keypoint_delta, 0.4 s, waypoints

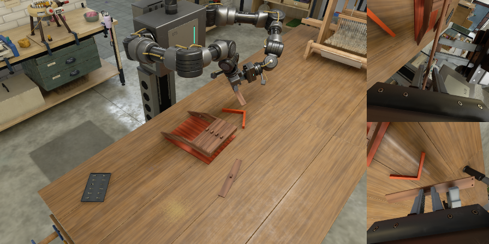R 244 821 1192, 28 91 30, -27 -22 94, 17. L 241 819 1253, -91 36 -19, -29 -91 -31, 22. Base. Camera 1008, -2 66 75, 100 3 0

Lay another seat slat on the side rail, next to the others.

R496500496494497514500505483 L542483508 B500500500
